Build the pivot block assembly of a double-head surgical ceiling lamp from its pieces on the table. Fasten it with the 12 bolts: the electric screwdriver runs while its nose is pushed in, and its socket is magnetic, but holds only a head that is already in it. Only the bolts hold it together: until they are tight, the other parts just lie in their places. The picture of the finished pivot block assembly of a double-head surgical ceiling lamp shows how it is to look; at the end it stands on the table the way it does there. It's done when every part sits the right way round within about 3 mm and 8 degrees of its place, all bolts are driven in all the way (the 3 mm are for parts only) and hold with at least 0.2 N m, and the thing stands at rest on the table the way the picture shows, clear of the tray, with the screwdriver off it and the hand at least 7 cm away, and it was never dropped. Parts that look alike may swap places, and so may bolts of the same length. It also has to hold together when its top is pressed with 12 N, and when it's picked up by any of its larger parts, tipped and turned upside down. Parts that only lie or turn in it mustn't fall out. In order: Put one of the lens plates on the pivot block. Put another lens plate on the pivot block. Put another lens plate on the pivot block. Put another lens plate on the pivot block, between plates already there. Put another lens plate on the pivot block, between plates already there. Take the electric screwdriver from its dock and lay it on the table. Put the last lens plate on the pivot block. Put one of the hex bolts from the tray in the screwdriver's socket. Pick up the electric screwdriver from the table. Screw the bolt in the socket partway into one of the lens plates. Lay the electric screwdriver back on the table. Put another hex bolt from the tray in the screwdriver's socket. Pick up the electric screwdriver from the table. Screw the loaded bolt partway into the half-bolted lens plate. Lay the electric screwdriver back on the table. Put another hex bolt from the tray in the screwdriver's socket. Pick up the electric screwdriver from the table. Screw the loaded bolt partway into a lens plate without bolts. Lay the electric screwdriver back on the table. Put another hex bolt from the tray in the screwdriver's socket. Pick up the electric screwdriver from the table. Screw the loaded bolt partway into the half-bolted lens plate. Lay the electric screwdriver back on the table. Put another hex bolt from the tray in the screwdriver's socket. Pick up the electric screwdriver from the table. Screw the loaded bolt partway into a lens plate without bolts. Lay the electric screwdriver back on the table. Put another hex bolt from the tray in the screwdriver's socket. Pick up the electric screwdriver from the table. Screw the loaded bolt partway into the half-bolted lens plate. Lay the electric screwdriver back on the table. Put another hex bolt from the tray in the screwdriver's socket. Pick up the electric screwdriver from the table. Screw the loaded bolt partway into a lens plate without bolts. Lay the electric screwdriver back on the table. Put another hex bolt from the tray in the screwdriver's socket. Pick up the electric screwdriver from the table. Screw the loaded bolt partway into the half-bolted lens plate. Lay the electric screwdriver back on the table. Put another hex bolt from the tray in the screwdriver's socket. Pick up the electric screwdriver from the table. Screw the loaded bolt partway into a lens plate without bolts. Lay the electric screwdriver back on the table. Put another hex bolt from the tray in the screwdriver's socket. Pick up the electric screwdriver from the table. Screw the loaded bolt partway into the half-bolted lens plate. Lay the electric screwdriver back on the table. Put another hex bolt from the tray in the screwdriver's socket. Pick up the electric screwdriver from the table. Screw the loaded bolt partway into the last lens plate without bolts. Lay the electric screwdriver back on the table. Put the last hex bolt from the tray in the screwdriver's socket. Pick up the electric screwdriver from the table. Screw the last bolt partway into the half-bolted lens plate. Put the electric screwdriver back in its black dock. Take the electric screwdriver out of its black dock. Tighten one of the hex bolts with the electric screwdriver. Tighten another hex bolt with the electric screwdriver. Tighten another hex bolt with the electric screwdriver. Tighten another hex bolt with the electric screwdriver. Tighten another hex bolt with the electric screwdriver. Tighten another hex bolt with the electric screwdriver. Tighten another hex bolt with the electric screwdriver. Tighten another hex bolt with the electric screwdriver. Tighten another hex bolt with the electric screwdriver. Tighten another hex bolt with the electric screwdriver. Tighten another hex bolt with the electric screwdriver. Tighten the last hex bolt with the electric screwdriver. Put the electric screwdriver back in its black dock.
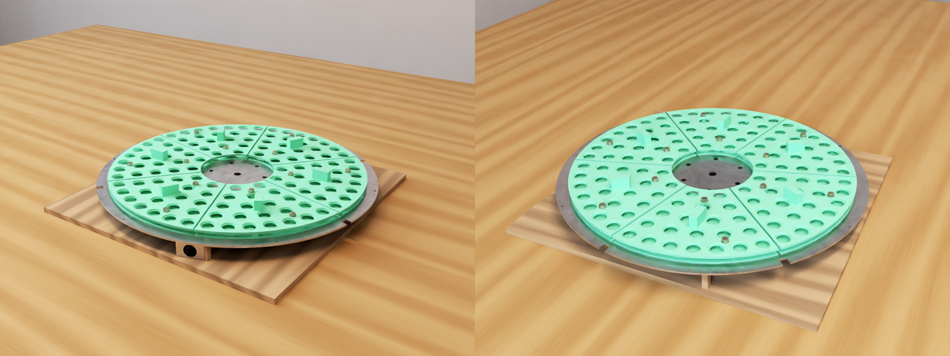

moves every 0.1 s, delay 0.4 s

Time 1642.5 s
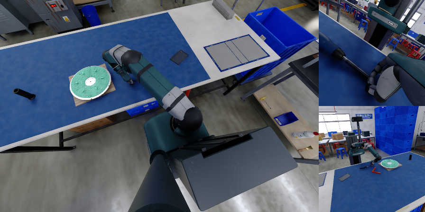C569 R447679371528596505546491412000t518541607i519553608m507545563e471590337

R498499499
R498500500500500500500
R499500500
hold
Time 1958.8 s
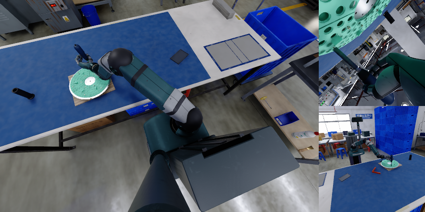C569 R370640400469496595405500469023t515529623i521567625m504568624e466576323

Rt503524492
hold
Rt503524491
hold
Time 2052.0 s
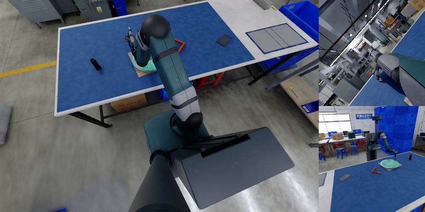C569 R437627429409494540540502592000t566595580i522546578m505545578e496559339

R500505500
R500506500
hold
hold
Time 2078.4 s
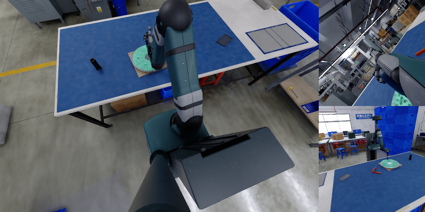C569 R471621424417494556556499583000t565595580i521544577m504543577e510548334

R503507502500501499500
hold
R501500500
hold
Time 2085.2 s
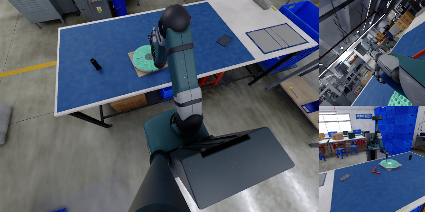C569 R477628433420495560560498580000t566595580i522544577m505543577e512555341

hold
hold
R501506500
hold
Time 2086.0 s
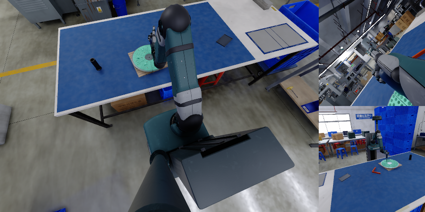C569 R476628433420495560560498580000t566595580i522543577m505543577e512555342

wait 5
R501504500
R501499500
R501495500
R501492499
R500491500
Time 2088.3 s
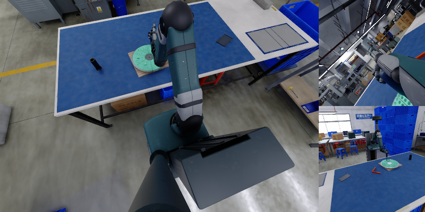C569 R477622432420493560560498580000t565595580i522543576m504543577e513552338

R521503492500504499500
R513505496
R506508498
R502507500
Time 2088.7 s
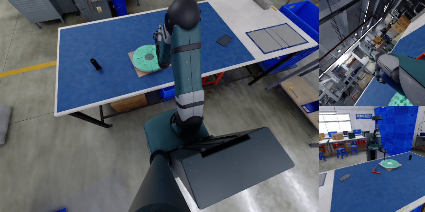C569 R488622428424494564565498576000t565595580i522543576m504543577e516548336

hold
R500500500
hold
hold
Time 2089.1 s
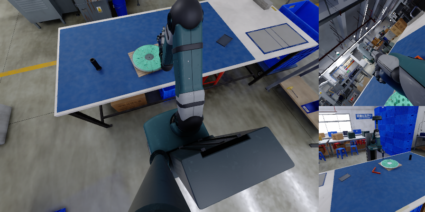C569 R492624426426494566567498574000t565595580i522543576m504543577e518549337

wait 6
R500500501
R499500502
hold
R500499501
hold
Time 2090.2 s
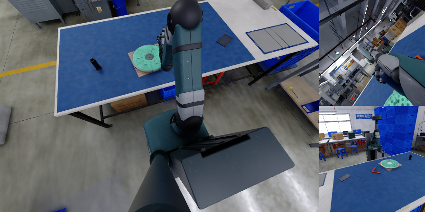C569 R492625426426494567567498574000t565595580i522543576m504543577e518550338

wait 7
R500501500
R500504500
R500505500
R500505499
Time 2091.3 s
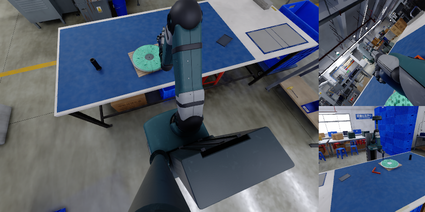C569 R492625427426494567567498574000t565595580i522543576m504543577e518550338

R500506499
hold
hold
R500503500500500500500
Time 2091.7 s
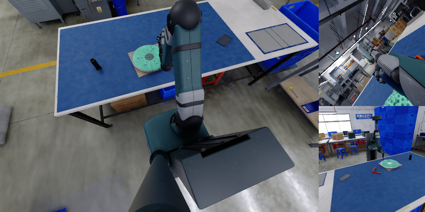C569 R492626427426494567567498574000t566595580i522543576m504543577e518551339

R500504500
hold
R501504500
R501504500
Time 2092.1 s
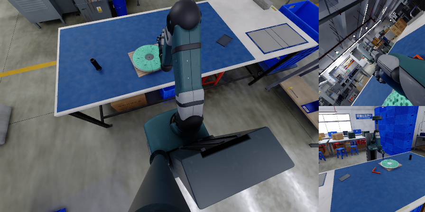C569 R492627427426495567567498574000t566595580i522543576m505543577e518551339

hold
R500505500
hold
hold
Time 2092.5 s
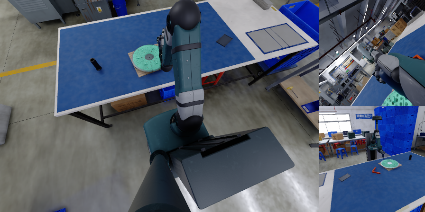C569 R492627427426495567567497574000t566595580i522543576m505543577e518551340

hold
R501504500
R501505500
hold
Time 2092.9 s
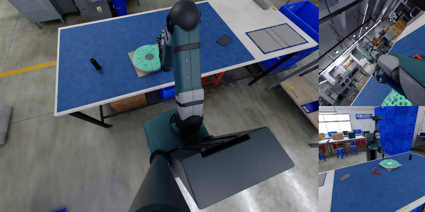C569 R492628427426495567567497574000t566595580i522543576m505543577e518552340

hold
hold
R500505500
hold
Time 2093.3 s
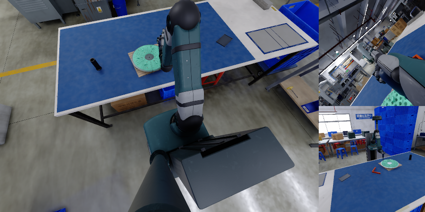C569 R492628427426495567567497574000t566595580i522543576m505543577e518552340

Ri500500494
hold
hold
hold
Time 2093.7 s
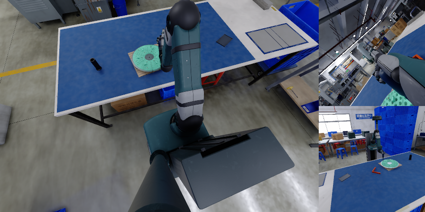C569 R492628427425495566567497575000t566595580i522543576m505542577e518552340

hold
hold
hold
hold
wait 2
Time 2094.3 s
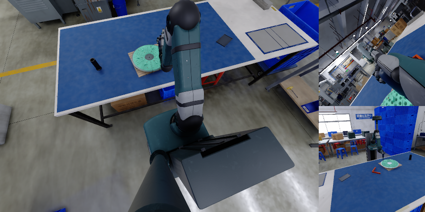C569 R492628427425496567567497574000t566595580i522543576m505543577e518552340

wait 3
R501500500
R500495500
R500492500
R500490500
R500491499
R500496499
hold
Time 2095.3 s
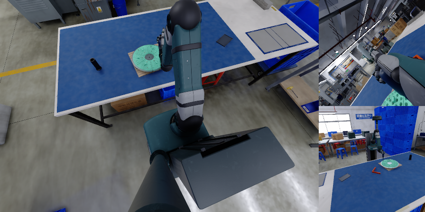C569 R492627427425496567567498574000t565595580i522543576m505543577e518551339

hold
hold
hold
R500496500
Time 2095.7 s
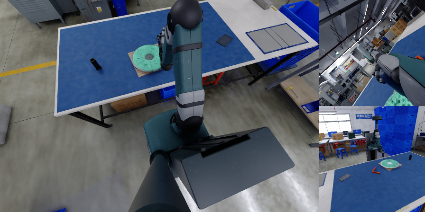C569 R492624427426494566567498574000t565595580i522543576m504543577e518549337

R499490501
R496489509
R490494521499499499500
R485500531m501500493
R483501536500498499500
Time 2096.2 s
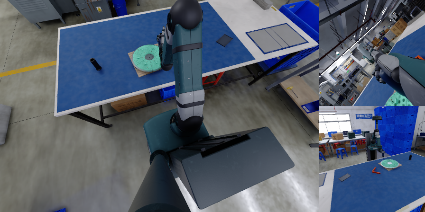C569 R492624427426494566567498574000t565595580i522543576m504543577e518549337

R484501534
R487501529499499500500
R492504520
R496508510499500499500
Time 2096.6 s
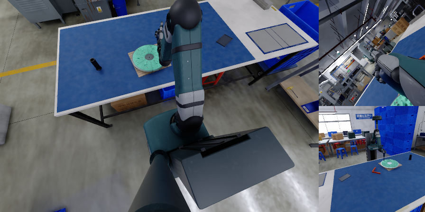C569 R488621435425495565566498575000t565595580i522543576m505543577e517550338

R499509503
hold
hold
hold
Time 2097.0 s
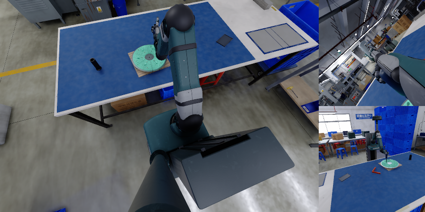C569 R482622447423494564564498577000t565595580i522543576m505543577e515556343

hold
hold
hold
hold
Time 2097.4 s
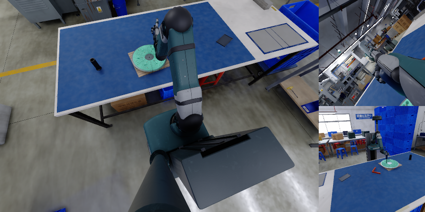C569 R482625448423495564564498577000t565595580i522543576m505543577e515558344

hold
hold
hold
R501500499500500499500
hold
R501499500500500499500
R500499500
R500499500500500499500
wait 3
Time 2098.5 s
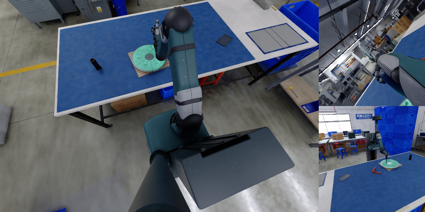C569 R482625447423495564564497576000t565595580i522543576m505543577e515558344

hold
hold
R500499500500500500500
R500499500500500501500
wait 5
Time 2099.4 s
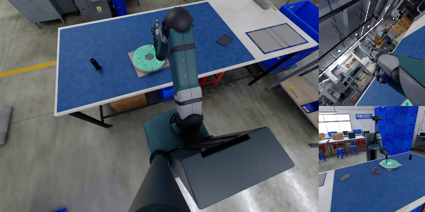C569 R482625448424494564564497576000t565595580i522543576m505543577e515558345

hold
hold
hold
hold
hold
R500500500499500498500
R500501500
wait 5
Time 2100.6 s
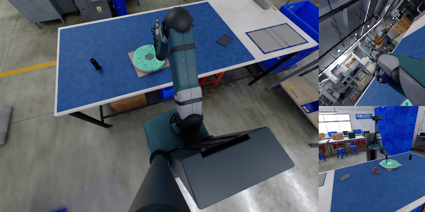C569 R482625448424495564564497576000t565595580i522543576m505543577e515558344

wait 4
R500502499
R500505499
R500506500
R500507500
hold
hold
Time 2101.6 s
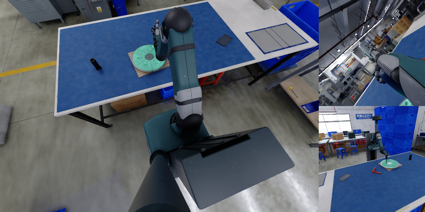C569 R482626448424495564564496576000t565595580i522543576m505543577e515558345

R500504500
R500505500
R500506500
hold
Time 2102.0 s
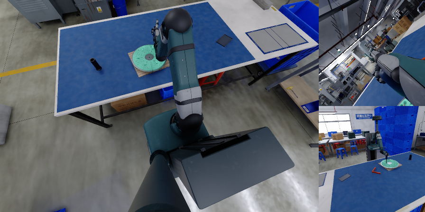C569 R482627448423496564564496576000t566595580i522543576m505543577e515559345

hold
R501505500
hold
R501505500
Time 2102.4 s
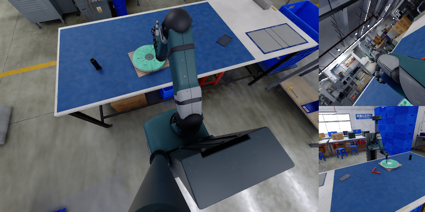C569 R482627448423496564564496576000t566595579i522543576m505543577e515559346

R500506500
hold
hold
R501505499
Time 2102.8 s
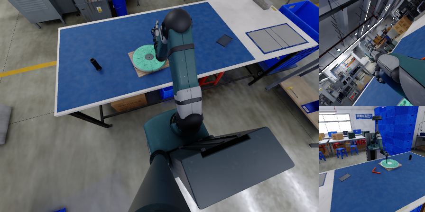C569 R482627448423496564564496576000t566595579i522543576m505543577e515559346

R501506499
hold
hold
R500506500
